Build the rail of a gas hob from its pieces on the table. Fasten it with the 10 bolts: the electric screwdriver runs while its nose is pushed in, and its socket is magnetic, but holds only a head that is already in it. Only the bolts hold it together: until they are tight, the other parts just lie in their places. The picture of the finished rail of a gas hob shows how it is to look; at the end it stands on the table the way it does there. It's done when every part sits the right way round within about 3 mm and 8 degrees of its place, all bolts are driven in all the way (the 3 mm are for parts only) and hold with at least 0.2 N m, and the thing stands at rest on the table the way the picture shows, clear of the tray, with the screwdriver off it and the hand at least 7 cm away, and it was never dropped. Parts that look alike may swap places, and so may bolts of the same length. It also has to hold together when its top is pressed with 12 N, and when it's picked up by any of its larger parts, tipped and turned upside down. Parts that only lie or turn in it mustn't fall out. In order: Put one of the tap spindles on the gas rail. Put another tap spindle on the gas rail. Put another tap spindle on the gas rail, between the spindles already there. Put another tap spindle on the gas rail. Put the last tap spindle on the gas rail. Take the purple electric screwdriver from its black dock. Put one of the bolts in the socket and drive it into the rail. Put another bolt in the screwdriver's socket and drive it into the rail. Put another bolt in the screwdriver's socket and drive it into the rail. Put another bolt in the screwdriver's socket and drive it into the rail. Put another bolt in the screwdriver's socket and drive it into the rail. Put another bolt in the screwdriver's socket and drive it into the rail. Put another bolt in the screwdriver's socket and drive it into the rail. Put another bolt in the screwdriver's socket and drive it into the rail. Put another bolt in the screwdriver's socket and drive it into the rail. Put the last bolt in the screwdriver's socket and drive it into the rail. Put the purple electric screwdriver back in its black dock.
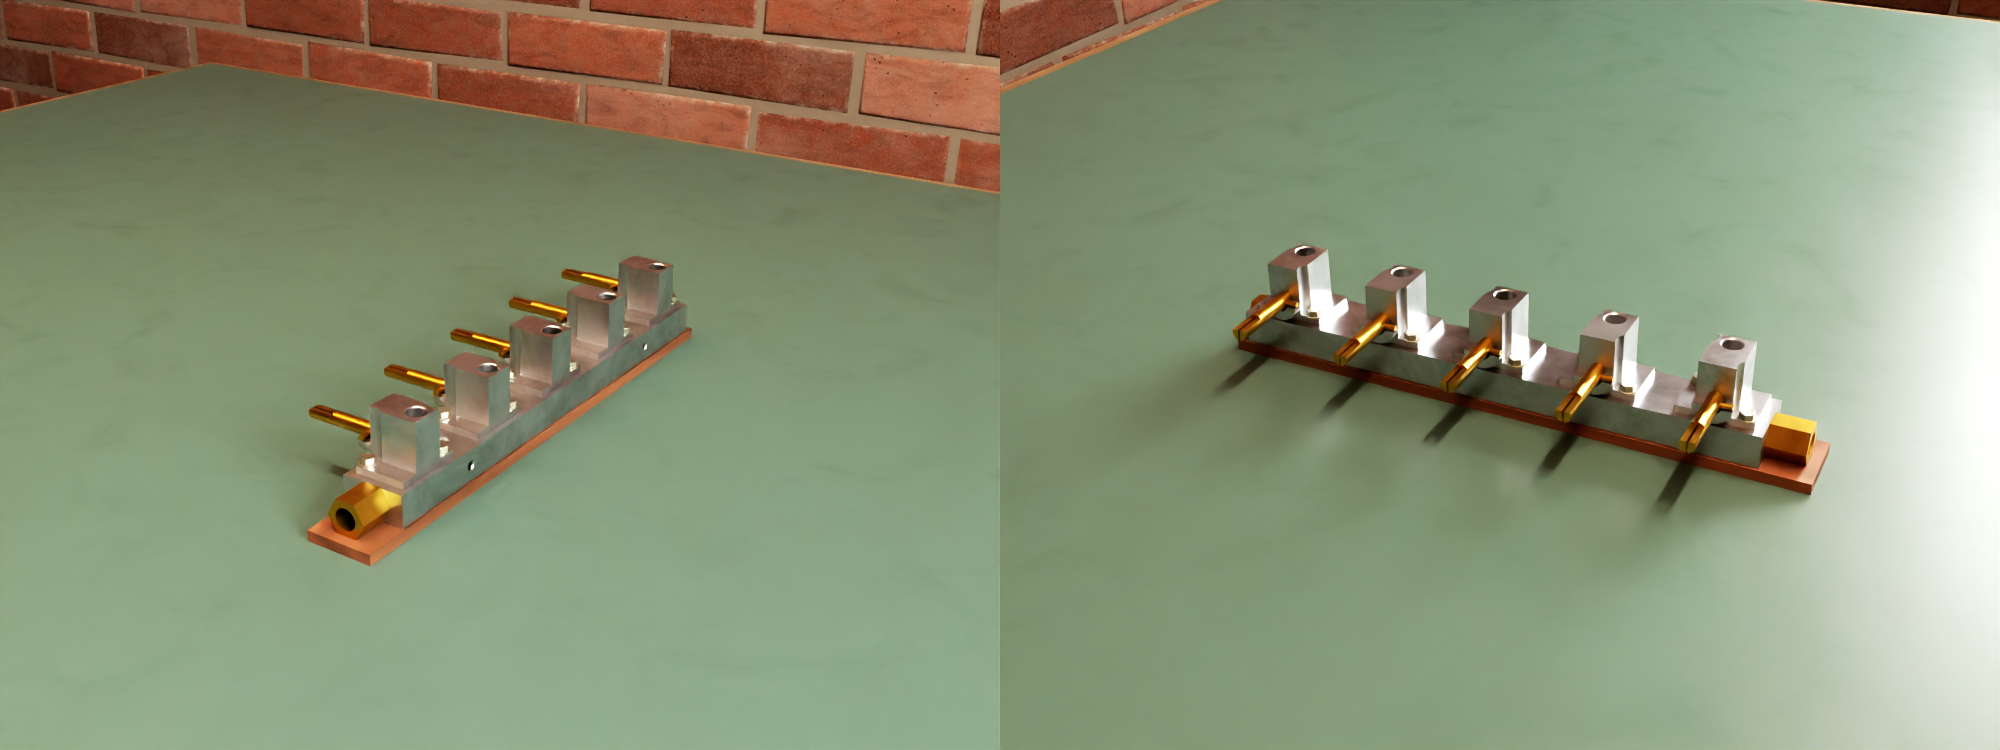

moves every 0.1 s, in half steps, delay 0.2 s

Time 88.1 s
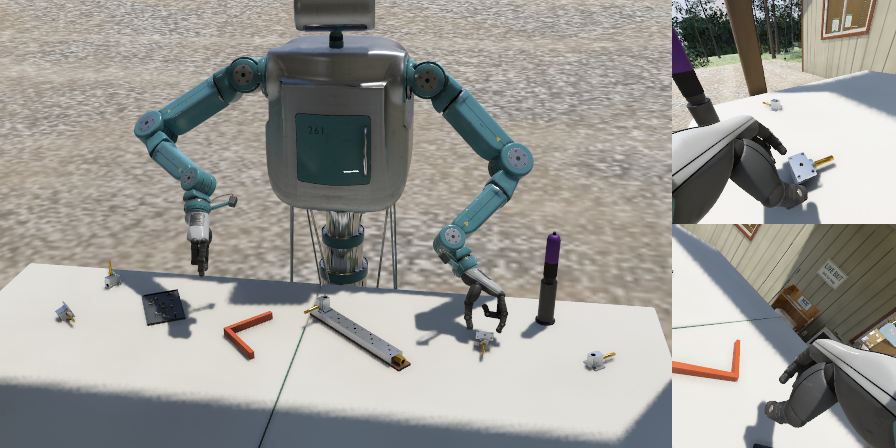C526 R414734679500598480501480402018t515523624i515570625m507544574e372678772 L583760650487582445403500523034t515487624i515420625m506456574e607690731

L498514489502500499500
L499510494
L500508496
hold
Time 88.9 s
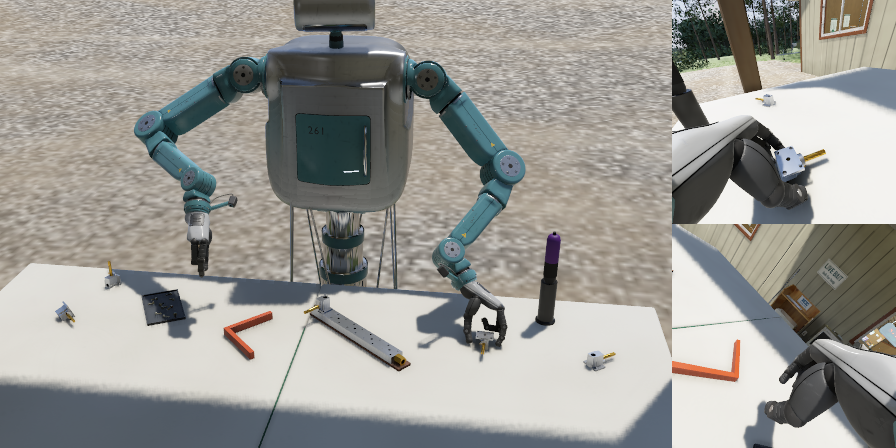C526 R414734679500598480501480402018t515523624i515570625m507544574e372678772 L582766645488583445403501523034t515487625i515420625m506456574e602694728

Lt500495500i500506500
Lt500496500
Lt500499500i500502500
Lt500495499i500506499m500500499
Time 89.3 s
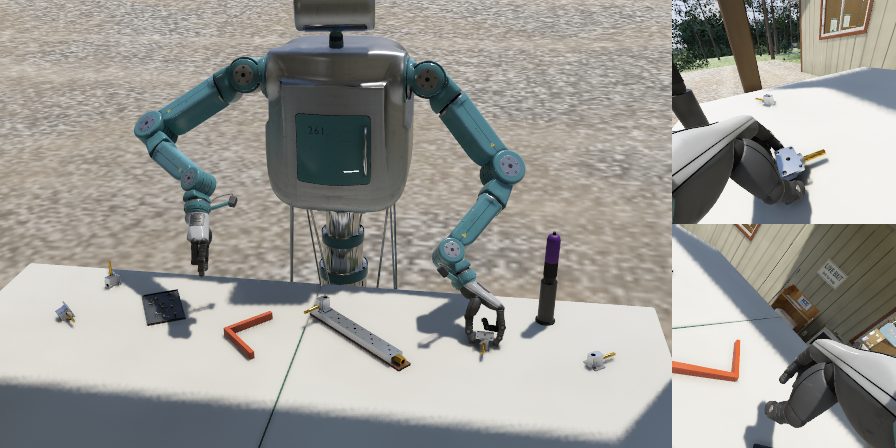C526 R414734679500598480501480402018t515523624i515570625m507544574e372678772 L582766645488583445403501523024t515481625i515426626m506456574e602694728

Lt501490498i501511498m500500497
Li501509498
Lt500490498i501510498m500500497
Lt500491498i501508498m500500497
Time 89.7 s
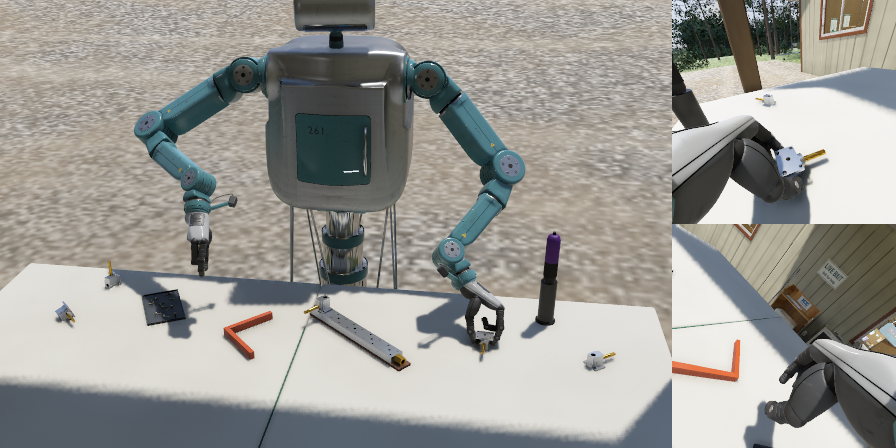C526 R414734679500598480501480402018t515523624i515570625m507544574e372678772 L582766645488583445403501523013t516474623i516435624m506456572e602694728

Lt500493499m500500497
Lt501492498i501507498m500500497
Li501508498m500500497
Lm500500497
Lm500500497
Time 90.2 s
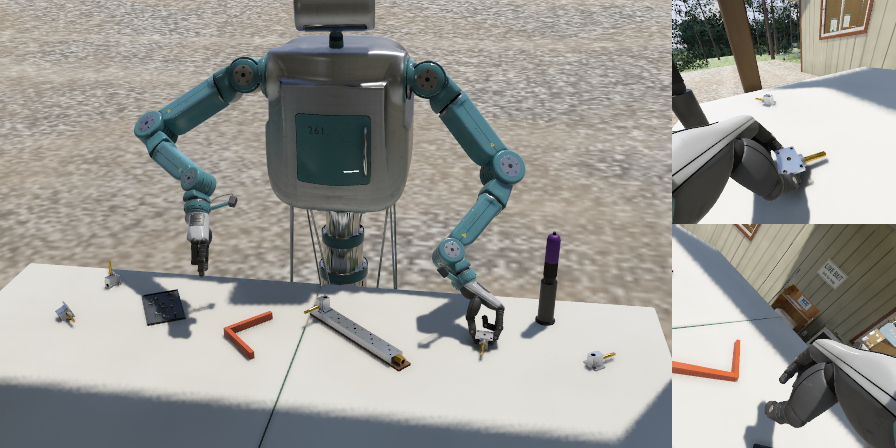C526 R414734679500598480501480402018t515523624i515570625m507544574e372678772 L582766645488583445403501523007t515470623i516438624m506456568e602694728

Lt501492499
Lm500499498
hold
Lt501492498m500499499
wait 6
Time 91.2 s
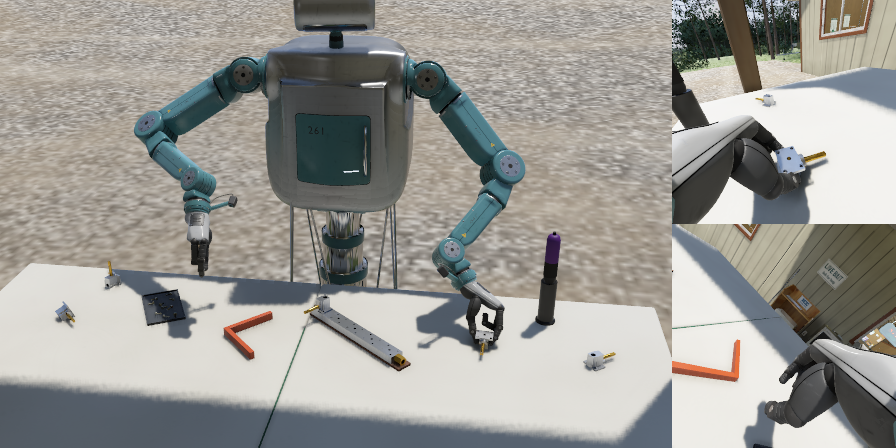C526 R414734679500598480501480402018t515523624i515570625m507544574e372678772 L582766645488583445403501523008t516469623i516438624m506455563e602694728

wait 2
L501486502
L501468502
L501454502t502492498
L501452502
L500466500
